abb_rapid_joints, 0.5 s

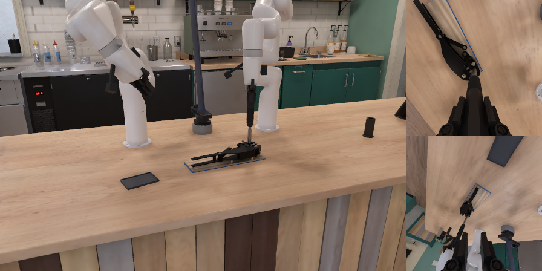R joints 44 -23 -54 120 17 84 44, 430 -329 1079, -8 59 -80, -82 -49 -29, 19. L joints 25 -20 14 134 5 66 103, 343 90 1005, 0 0 -100, -92 38 0, 28. Camera 1464 -474 1268, -90 29 -32, 31 95 -1
T_ROB_R: MoveAbsJ [43.5,-23.0,-54.4,120.0,16.8,84.1,43.9], vmax, fine, tool0;
T_ROB_R: g_MoveTo 19.0;
T_ROB_L: MoveAbsJ [24.7,-20.3,14.2,133.9,4.8,65.8,103.4], vmax, fine, tool0;
T_ROB_L: g_MoveTo 27.8;

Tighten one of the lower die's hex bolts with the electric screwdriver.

T_ROB_R: MoveAbsJ [43.5,-23.0,-54.4,119.9,16.8,84.1,43.8], vmax, fine, tool0;
T_ROB_R: g_MoveTo 18.4;
T_ROB_L: MoveAbsJ [24.7,-20.0,14.2,134.9,4.8,64.6,103.4], vmax, fine, tool0;
T_ROB_L: g_MoveTo 12.4;
